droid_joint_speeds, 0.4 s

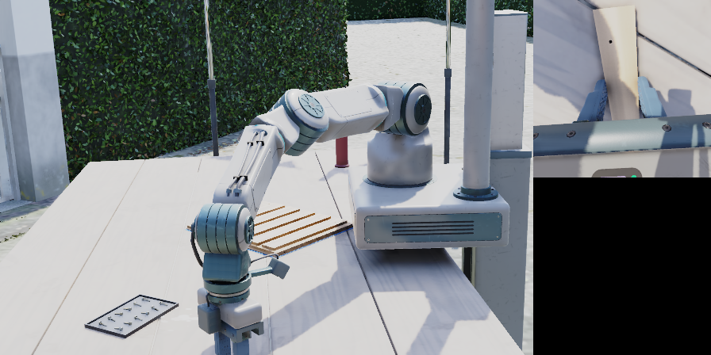R joints -51 81 44 39 -46 71 40, 377 638 16, 0 0 -100, -62 79 0, 37. Torso joints 506. Base. Camera 241 1649 574, 7 -97 -25, -100 -6 -4

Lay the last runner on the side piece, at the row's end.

[0.27, -0.33, 0.08, 0.56, -0.03, -0.05, 0.41, 0.75, 0.006, 0.000, 0.000, 0.000]
